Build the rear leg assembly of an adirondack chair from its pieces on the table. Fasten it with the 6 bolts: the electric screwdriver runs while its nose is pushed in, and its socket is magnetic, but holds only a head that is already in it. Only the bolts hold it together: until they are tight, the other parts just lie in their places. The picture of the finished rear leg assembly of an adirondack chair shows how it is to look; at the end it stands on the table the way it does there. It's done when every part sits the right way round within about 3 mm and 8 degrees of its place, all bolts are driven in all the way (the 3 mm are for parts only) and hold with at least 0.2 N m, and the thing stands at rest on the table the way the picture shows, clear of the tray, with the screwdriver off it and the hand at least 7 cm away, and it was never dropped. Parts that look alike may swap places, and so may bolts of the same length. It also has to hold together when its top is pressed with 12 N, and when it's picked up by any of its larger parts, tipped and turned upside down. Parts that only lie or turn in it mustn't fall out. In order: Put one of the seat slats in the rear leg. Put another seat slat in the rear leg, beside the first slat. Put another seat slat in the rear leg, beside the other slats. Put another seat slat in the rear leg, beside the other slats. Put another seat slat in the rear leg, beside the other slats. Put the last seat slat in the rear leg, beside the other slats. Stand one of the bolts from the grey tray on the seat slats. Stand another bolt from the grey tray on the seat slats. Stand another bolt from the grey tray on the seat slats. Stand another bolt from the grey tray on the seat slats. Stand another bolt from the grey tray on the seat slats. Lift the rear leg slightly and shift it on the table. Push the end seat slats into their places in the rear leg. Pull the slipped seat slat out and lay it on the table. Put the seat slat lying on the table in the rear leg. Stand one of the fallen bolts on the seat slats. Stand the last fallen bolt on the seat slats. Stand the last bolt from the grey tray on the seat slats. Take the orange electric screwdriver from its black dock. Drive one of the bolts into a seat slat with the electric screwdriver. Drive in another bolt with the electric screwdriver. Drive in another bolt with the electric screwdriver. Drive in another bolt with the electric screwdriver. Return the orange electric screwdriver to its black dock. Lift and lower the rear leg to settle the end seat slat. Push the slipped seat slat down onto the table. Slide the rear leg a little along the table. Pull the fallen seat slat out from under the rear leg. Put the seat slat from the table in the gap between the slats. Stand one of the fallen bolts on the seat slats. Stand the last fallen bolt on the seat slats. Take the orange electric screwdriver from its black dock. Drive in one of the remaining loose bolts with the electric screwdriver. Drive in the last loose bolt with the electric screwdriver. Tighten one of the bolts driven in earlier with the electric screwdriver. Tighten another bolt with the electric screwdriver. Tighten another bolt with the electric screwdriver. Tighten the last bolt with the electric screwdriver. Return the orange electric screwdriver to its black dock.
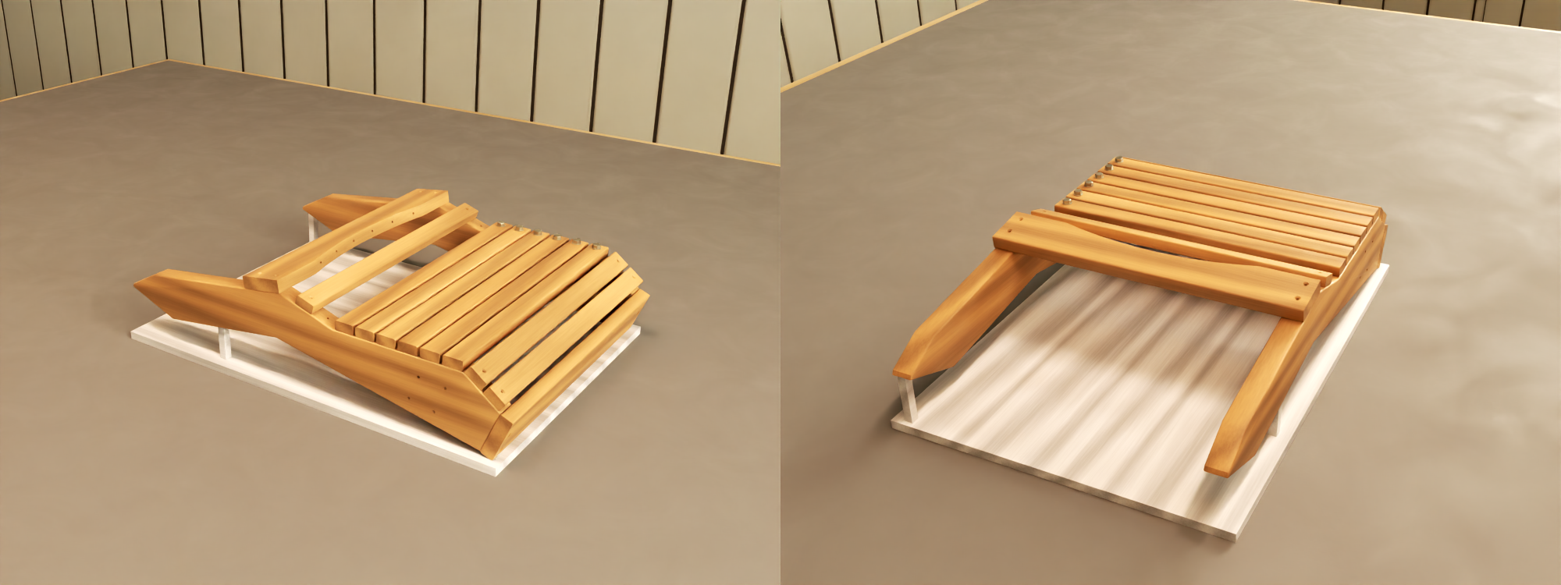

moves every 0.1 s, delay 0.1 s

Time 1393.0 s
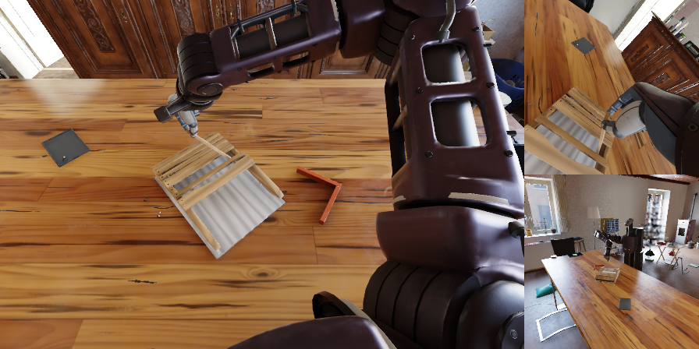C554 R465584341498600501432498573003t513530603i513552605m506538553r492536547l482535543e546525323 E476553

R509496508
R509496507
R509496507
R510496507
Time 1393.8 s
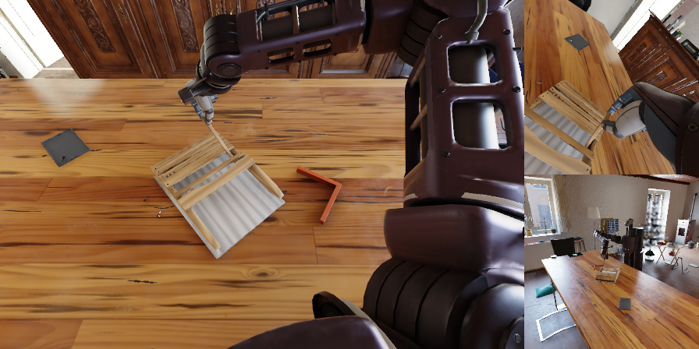C554 R472582348498600501432498573003t513530603i513552605m506538553r492536547l482535543e553525322 E476553

R506498504
R503499503
hold
hold
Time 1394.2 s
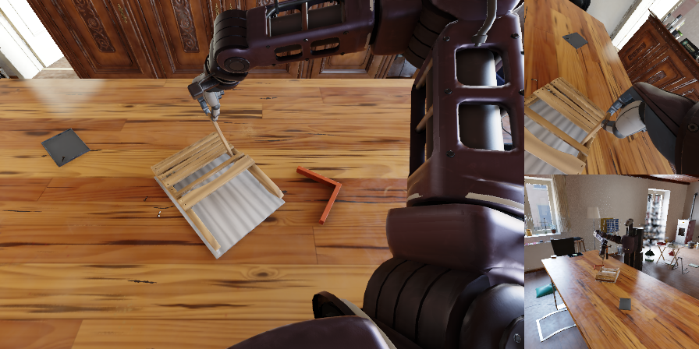C554 R475581351498600501432498573003t513530603i513552605m506538553r492536547l482535543e556526322 E476553

hold
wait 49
R499498498
R499496498
R498493498
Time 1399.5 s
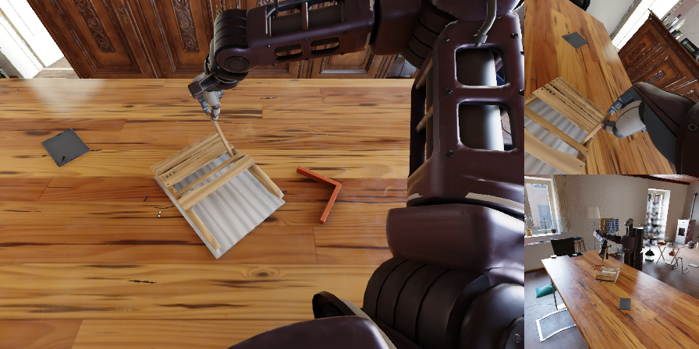C554 R475581351498600501432498573003t513530603i513552605m506538553r492536547l482535543e556526322 E476553

R498490497
R497489497
R497488497
R497486497
